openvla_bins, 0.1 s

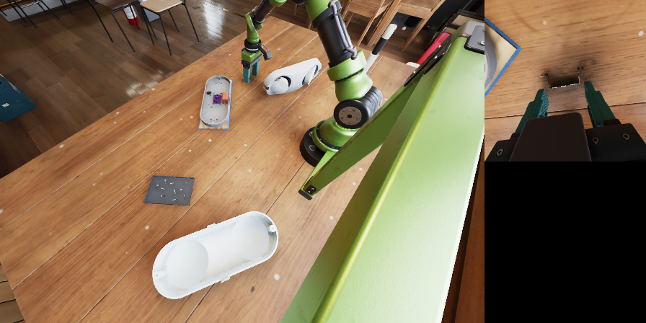R 42 -419 793, -1 47 88, 60 -71 38, 58. Camera 527, 0 -47 -88

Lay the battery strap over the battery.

128 128 128 128 128 128 159
